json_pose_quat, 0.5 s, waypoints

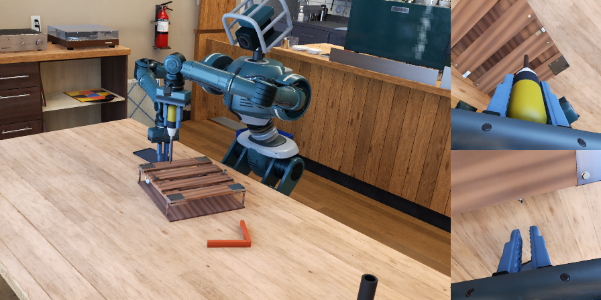R 438 -63 68, 1 1 -100, 97 -24 0, 13. L 514 88 266, -1 0 -100, 42 -91 0, 35. Base. Camera 1506 1363 803, -65 -66 -36, -73 68 8
{"right": {"position": [0.438, -0.063, 0.068], "rotation": [0.002, -0.789, -0.615, -0.005], "gripper": 0.013}, "left": {"position": [0.514, 0.088, 0.266], "rotation": [0.001, 0.977, 0.214, -0.004], "gripper": 0.035}, "base": [0.000, 0.000, 0.000]}

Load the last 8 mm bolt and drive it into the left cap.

{"right": {"position": [0.444, -0.037, 0.046], "rotation": [-0.001, -0.790, -0.613, -0.002]}, "left": {"position": [0.563, 0.188, 0.261], "rotation": [0.001, 0.975, 0.221, -0.004], "gripper": 0.000}}
